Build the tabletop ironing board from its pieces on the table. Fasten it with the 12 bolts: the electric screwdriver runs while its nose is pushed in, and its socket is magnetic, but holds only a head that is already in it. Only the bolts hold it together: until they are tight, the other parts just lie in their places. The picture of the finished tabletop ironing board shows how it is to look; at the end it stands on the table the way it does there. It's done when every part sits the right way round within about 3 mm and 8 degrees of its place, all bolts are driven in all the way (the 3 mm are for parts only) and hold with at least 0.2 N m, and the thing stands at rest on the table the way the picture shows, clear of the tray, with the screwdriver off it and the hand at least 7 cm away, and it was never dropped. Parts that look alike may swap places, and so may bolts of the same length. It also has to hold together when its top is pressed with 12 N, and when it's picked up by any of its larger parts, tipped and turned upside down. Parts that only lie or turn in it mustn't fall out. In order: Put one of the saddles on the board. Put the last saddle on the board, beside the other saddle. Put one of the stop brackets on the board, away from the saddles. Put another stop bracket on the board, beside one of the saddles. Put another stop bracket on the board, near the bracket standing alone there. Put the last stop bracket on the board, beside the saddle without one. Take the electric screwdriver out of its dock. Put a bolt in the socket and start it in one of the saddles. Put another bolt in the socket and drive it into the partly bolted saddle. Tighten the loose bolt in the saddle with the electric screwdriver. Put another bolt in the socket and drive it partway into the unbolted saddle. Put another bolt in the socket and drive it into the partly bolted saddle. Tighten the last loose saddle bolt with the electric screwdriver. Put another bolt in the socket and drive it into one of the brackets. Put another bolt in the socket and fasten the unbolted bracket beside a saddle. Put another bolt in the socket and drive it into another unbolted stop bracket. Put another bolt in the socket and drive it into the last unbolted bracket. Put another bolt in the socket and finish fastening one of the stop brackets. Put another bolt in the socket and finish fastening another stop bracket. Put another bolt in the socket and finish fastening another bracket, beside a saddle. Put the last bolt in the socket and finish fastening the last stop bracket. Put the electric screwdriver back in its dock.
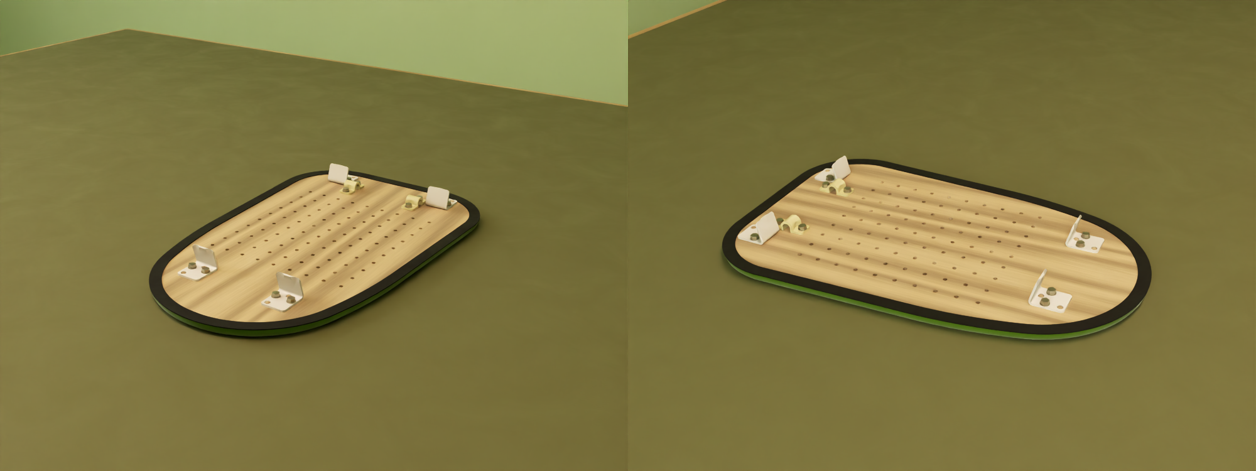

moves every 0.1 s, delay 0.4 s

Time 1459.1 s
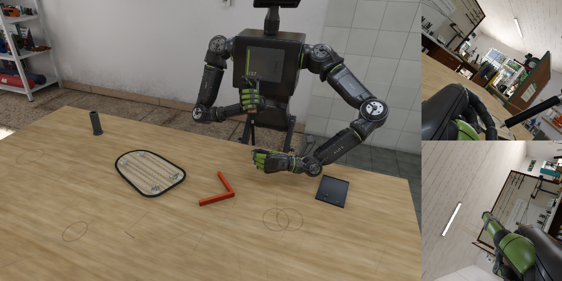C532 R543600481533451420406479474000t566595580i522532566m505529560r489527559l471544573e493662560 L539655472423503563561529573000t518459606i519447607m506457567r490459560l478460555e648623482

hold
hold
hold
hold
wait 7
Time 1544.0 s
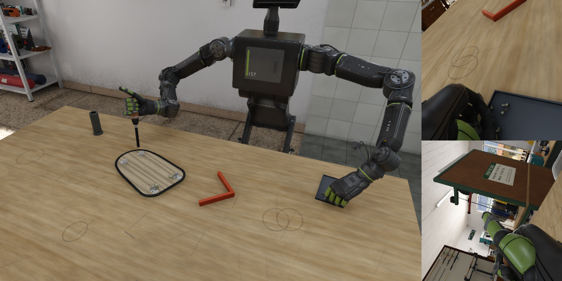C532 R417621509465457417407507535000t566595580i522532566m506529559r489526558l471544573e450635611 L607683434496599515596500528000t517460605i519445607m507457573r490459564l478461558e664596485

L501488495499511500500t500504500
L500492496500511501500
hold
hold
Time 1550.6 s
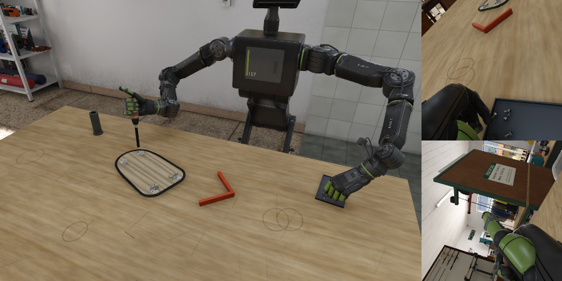C532 R417621509465457417407507535000t566595580i522532566m506529559r489526558l471544573e450635611 L606678433497599515599500514004t517467606i518440608m507456574r490459566l478461560e663595484

L502506504
L501505502
L500503501
L500503501
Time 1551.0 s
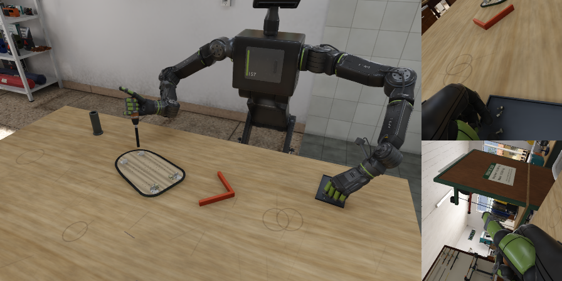C532 R418621509465457417407507535000t566595580i522532566m506529559r489526558l471544573e450635611 L608681436497599515598500520004t517467606i518440608m507456574r490459566l478461560e666595486

L500503500
L501502500
hold
L501502501t500500501
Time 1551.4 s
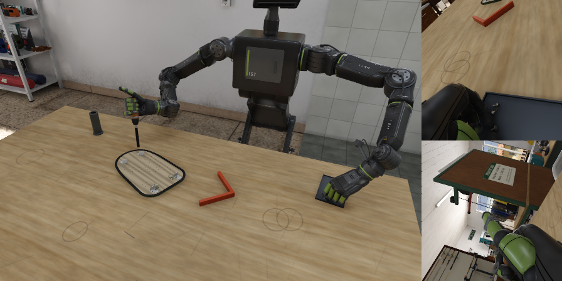C532 R417621509465457416407507535000t566595580i522532566m506529559r489526558l471544573e450635611 L608683437497599515598500521004t517467606i518440608m507456574r490459566l478461560e665596486

hold
Li500500501
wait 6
Lt500498499i500503499m500500499r500500499l501500499
Lt500496498i501504498m500500497r500500497l501500497
Li501504498
Lt500497499m500500497r500500497l501500497
Li500502500m500500497r499500497l501500498
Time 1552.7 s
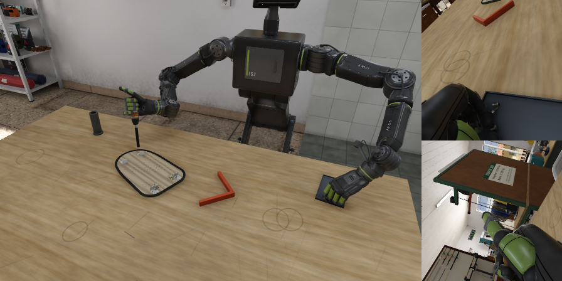C532 R417621509465457417407507535000t566595580i522532566m506529559r489526558l471544573e450635611 L608683436496599515598501521002t518466606i518441607m507456574r490459566l478461559e665597486

Lm500500497l500500498
Lt500499500m500500497r500500497l500500498
L501500501t500498500i500501500m500500497l500500498
Lm500500497r500499497l500499498
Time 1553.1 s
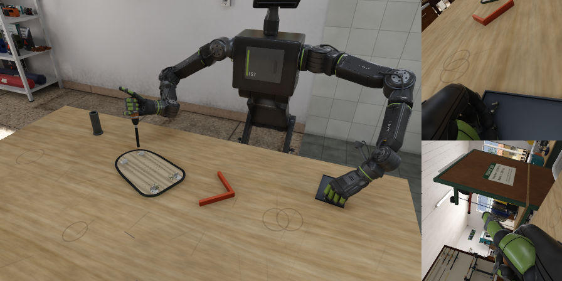C532 R417621509465457417407507535000t566595580i522532566m506529559r489526558l471544573e450635611 L608684436496599515598500521000t518462604i519445605m507456570r490460562l479461556e665597486

Li500501500m500500497r500499497l500499498
Li500502500m500500497
Lt500499500m500499498r500499498l500499499
Lt500498500l500499499
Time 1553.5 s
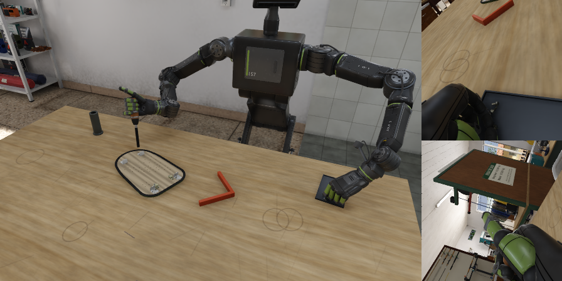C532 R417621509465457417407507535000t566595580i522532566m506529559r489526558l471544573e450635611 L608684436496599515598500521000t518460604i519446605m507456566r490460559l479460553e665597486

Lm500499499r499499499
Lr499499499
Li500502500
hold
L501499501m500500501r500499500
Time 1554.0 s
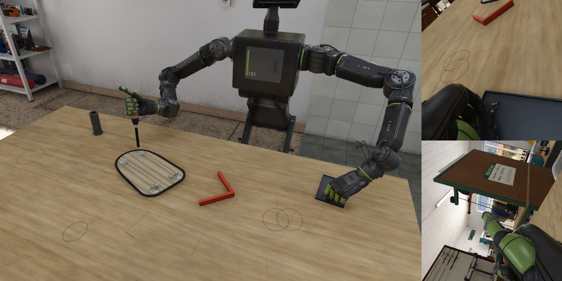C532 R417621509465457417407507535000t566595580i522532566m506529559r489526558l471544573e450635611 L608684436496599515598500521000t518460604i519446606m507455563r490458556l478459551e665597486

L501496501t500499500i500501500r500500501l500500501
L501491502m500501502r500500502e502493501
L500487502m500501503r500501502l501501502
L500486501t500499500m500501503r500501502l501501502
L500488501m500500503r500501502l501501502
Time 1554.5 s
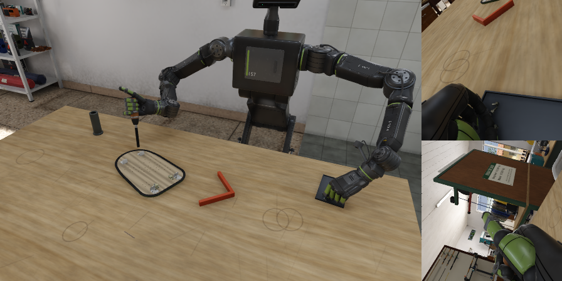C532 R417621509465457417407507535000t566595580i522532566m506529559r489526558l471544573e450635611 L608683436497599515598500521000t518460605i519446607m507455563r490457556l478459551e665597486

L500492500
hold
hold
hold
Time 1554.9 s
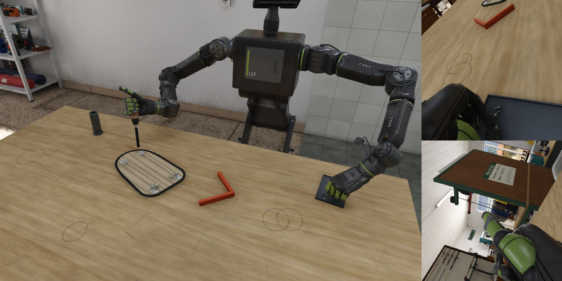C532 R417621509465457417407507535000t566595580i522532566m506529559r489526558l471544573e450635611 L608679437497599515598500521000t518460605i519446607m507456566r490458559l479459553e667594487

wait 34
R506498500 L496497503502500501500
R516497497501498500500 L488495506506499503500
R527495492501496499500e503505494 L478491510511499505500
R535493487502495499500 L469488514515499508500
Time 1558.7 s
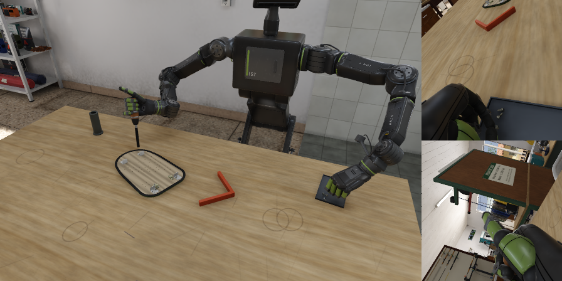C532 R417621509465457417407507535000t566595580i522532566m506529559r489526558l471544573e450635611 L608678436497599515598500521000t518460605i519446607m507456567r490459560l479460554e667593487

R542493485502495500500 L462486518518499510500
R545495486502494500500 L460487521519498510500
R546494487502494500500e510516484 L460486522520498510500
R545492485502493500500 L461485523520499510500
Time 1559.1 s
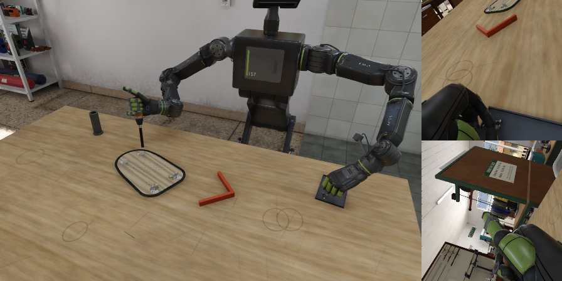C532 R426620506468458415406507532000t566595580i522532566m506529559r489526558l471544573e452638609 L601675440491596527598503522000t518460605i519446607m507456567r490459560l479460554e663594484

R545492484501493501500 L461485522520499510500
R546494484500493501500 L460486521520498510500
R547494485501493501500e516516477 L460488520520498510500
R548492486500493502500 L460489519519498511500
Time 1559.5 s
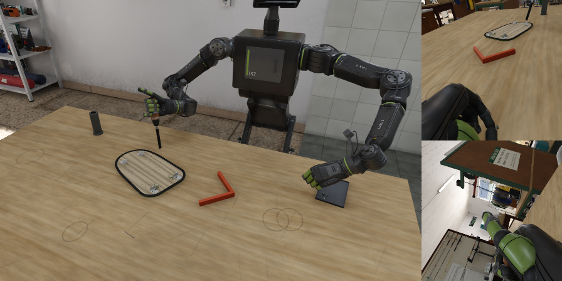C532 R445618499475461411403506524000t566595580i522532566m506529559r489526558l471544573e457645601 L584669450478582553596509526000t518460605i519446607m507456567r490459560l479460554e656597480

R547490487499492503500 L459488518519498511500
R546489487499492503500 L459488519520498510500
R545487487499492503500e517509474 L460488520520498510500
R546485488499492503500 L461489520518498509500
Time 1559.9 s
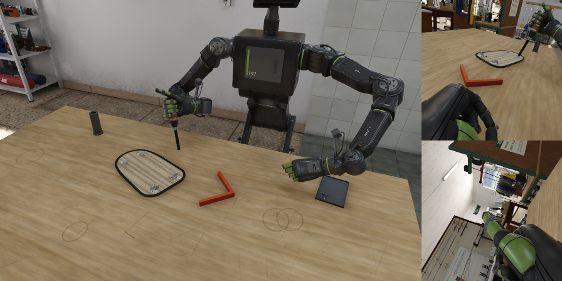C532 R465615491485462409401505515000t566595580i522532566m506529559r489526558l471544573e464653591 L566663460467559574594514531000t518460605i519446607m507456567r490459560l479460554e648603476

R545485491499492503500 L467491517515499508500
R544484495498492504500 L476493514511499506500
R544482499497492504500e515503479 L486496509506499503500
R545480502497492504500
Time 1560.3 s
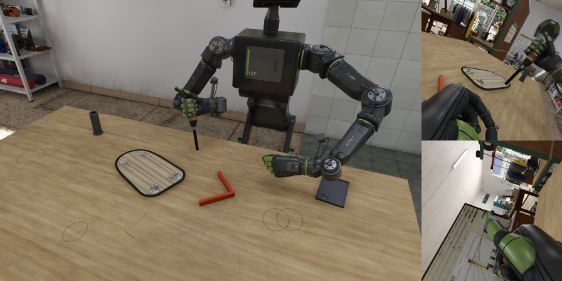C532 R485611484496460408400501504000t566595580i522532566m506529559r489526558l471544573e472658580 L548657469458530586591517539000t518460605i519446607m507456567r490459560l479460554e640611475

R544479505497493505500 L499499501501499501500
R542479507496493505500
R541477509496493505500 L500499501500500500500
R541475511496493505500e516499480
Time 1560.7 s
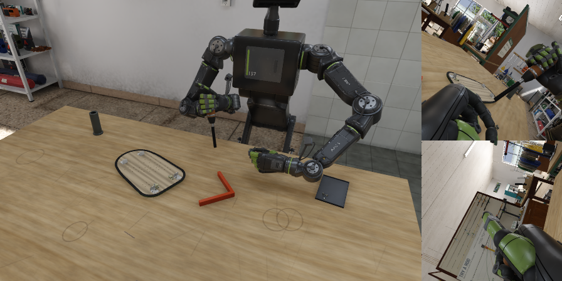C532 R505604481509457410400496492000t566595580i522532566m506529559r489526558l471544573e480660571 L539654474456514588589517542000t518460605i519446607m507456567r490459560l479460554e636615474

R540474512496493505500
R537475511496493504500 L500499501
R530479508497494504500
R522485506498496503500
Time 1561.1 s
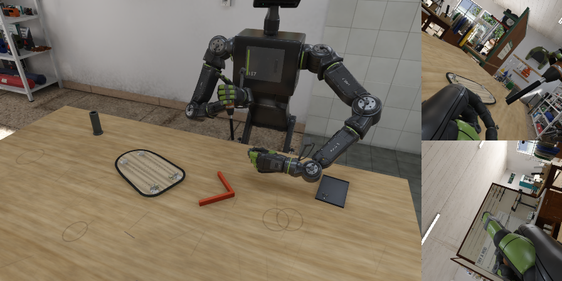C532 R524595484521454414402488483000t566595580i522532566m506529559r489526558l471544573e488661562 L539654473455513588589518542000t518460605i519446607m507456567r490459560l479460554e636616475

R512491505499497502500
R504495503
hold
hold
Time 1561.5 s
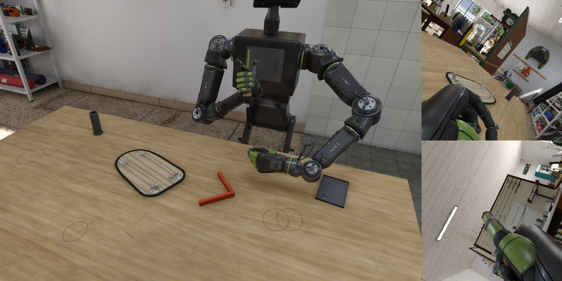C532 R540585487531451418405481475000t565595580i522532566m506529559r489526558l471544573e495660555 L540654473455513588589518542000t518460605i519446607m507456567r490459560l479460554e636616475

hold
hold
hold
hold
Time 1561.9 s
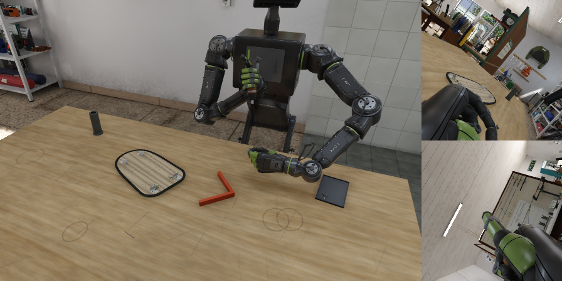C532 R542584488533451419406480474000t565595580i522532566m506529559r489526558l471544573e496660555 L539654473455514588589518542000t518460605i519446607m507456567r490459560l479460554e636616475

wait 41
R500502500 L499499501500502499500
R500510497 L499499501500506497500
R500519493 L498498502500511495500
R501526490e492502507 L496498502501517493500
R501526490 L496499502502518492500
R500518493 L497499502501515493500
R500509496 L498499502500510496500
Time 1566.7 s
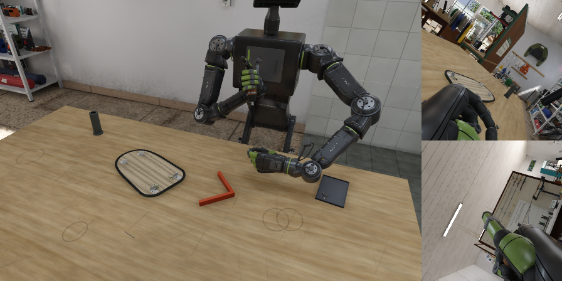C532 R542587486533451419406480474000t565595580i522532566m506529559r489526558l471544573e495660557 L540654473461515591592515537000t518460605i519446607m507456567r490459560l479460554e632614473

R501504499 L499499502500505498500
R501502500
hold
hold
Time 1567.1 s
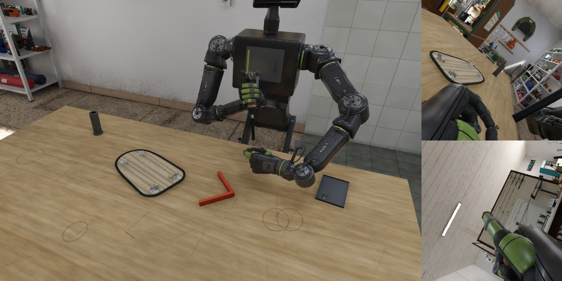C532 R542597482533451419406480474000t565595580i522532566m506529559r489526558l471544573e493661559 L539654474484516597599505515000t518460605i519446607m507456567r490459560l479460554e619613471

hold
hold
hold
hold
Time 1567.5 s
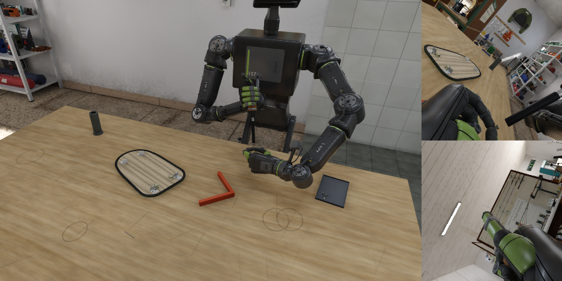C532 R543598482533451419406480474000t565595580i522532566m506529559r489526558l471544573e493661559 L539654474487516598599504512000t518460605i519446607m507456567r490459560l479460554e619613471

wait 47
R499499501
R498500501
R498502501
R499503500
R500503499
R500502499
R500502500
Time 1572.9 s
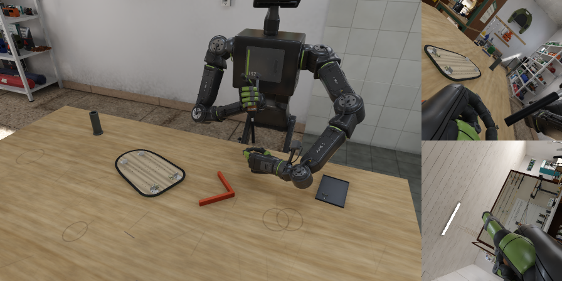C532 R542599481533451419406480474000t565595580i522532566m506529559r489526558l471544573e493661559 L539654474487516598599504512000t518460605i519446607m507456567r490459560l479460554e619613471

hold
hold
R500498502
hold
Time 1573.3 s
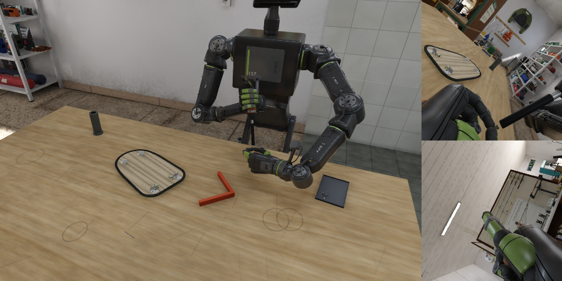C532 R542601481533451419406480474000t565595580i522532566m506529559r489526558l471544573e492661560 L539654474487516598599504512000t518460605i519446607m507456567r490459560l479460554e619613471

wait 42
R499499500
R500501499
R500501499
hold
hold
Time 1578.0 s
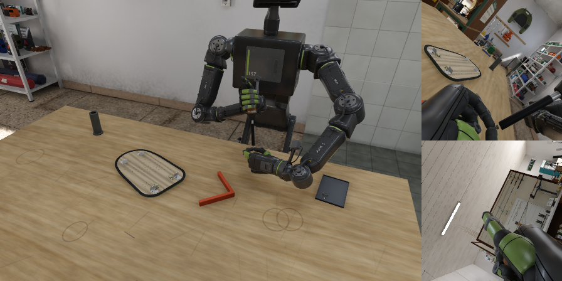C532 R542601481533451419406480474000t565595580i522532566m506529559r489526558l471544573e493661560 L539654474487516598599504512000t518460605i519446607m507456567r490459560l479460554e619613471

hold
hold
hold
hold
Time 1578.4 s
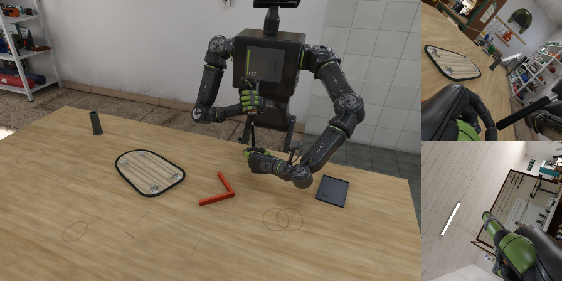C532 R542601480533451419406480474000t565595580i522532566m506529559r489526558l471544573e493661560 L539654474487516598599504512000t518460605i519446607m507456567r490459560l479460554e619613471

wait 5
R499499501
hold
hold
hold
L500498502500495502500
L501498502499489505500e521499502
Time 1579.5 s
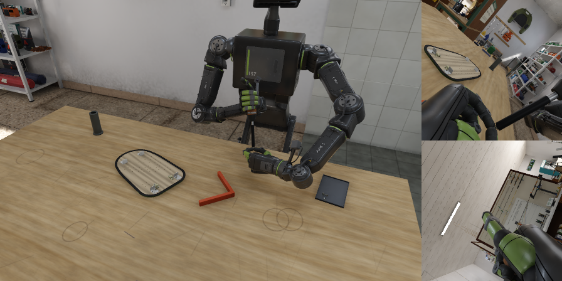C532 R542601480533451419406480474000t565595580i522532566m506529559r489526558l471544573e492661560 L539654474487516598599504513000t518460605i519446607m507456567r490459560l479460554e619613471

L502498502499488505500
L501499502499492504500
L499499501500501500500
L498498501501511495500
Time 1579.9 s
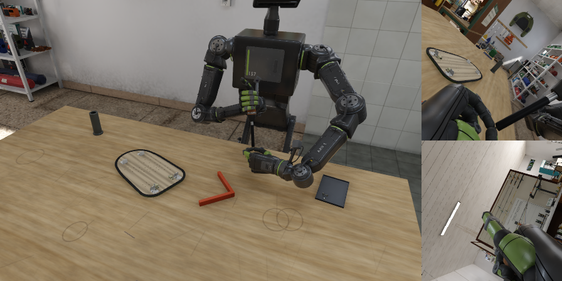C532 R542601480533451419406480474000t565595580i522532566m506529559r489526558l471544573e492661560 L539654474479516597598507520000t518460605i519446607m507456567r490459560l479460554e623612471

L497498501501516493500
L497499502501517492500
L498499501501514494500
L499500501500511495500
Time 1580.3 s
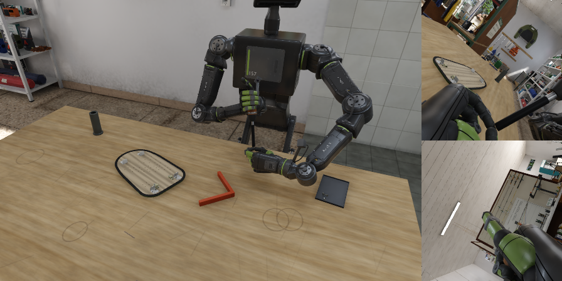C532 R542601480533451419406480474000t565595580i522532566m506529559r489526558l471544573e492661560 L539654474480515597598507520000t518460605i519446607m507456567r490459560l479460554e623612471

L499501501500507497500
L499502500500502499500
L500504500500497502500
L501504499499492504500
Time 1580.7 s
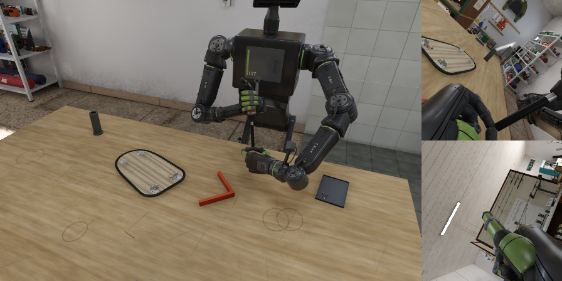C532 R542602480533451419406480474000t565595580i522532566m506529559r489526558l471544573e492661560 L539654474501515599600498499000t518460605i519446607m507456567r490459560l479460554e609612471

L501505499499489504500i500501500r500500501
L501504498499489504500
L500497501500502499500
hold
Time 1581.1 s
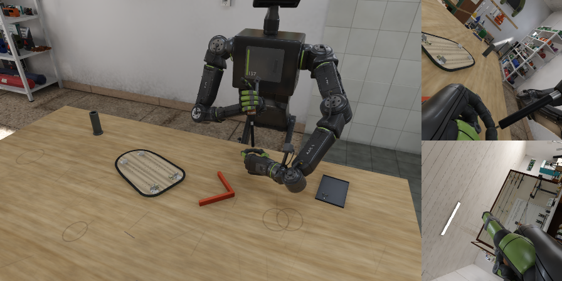C532 R542602480533451419406479474000t565595580i522532566m506529559r489526558l471544573e492661560 L539656474498515599600500502000t518460605i519447606m507456567r490459560l479460554e610614471

hold
L500500502
hold
hold
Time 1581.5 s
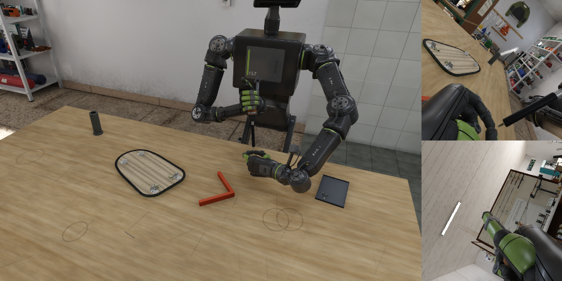C532 R542601480533451419406480474000t565595580i522532566m506529559r489526558l471544573e492661560 L539656473495516599600500505000t518460605i519447607m507456567r490459561l479460554e611614471

hold
hold
hold
hold
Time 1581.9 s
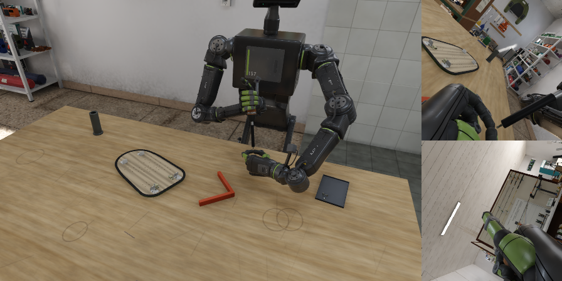C532 R542601480533451419406480474000t565595580i522532566m506529559r489526558l471544573e492661560 L539656473495516599600500505000t518460605i519447607m507456567r490459561l479460554e611614471

hold
hold
hold
hold
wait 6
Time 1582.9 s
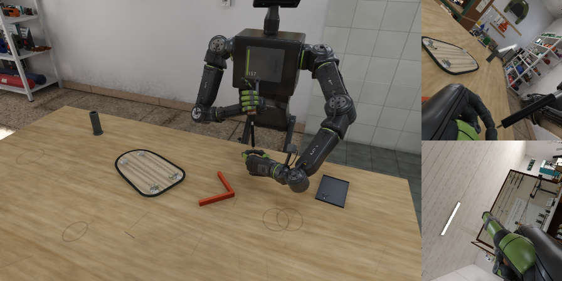C532 R542601480533451419406480474000t565595580i522532566m506529559r489526558l471544573e492661560 L539656473495516599600500505000t518460605i519447607m507456567r490459561l479460554e611614471

hold
hold
hold
hold
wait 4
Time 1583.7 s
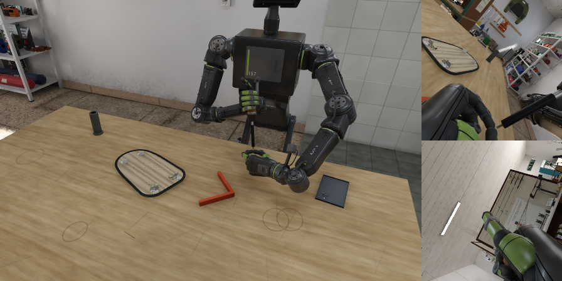C532 R542601480533451419406480474000t565595580i522532566m506529559r489526558l471544573e492661560 L539656473495516599600500505000t518460605i519447607m507456567r490459561l479460554e611614471

hold
hold
hold
hold
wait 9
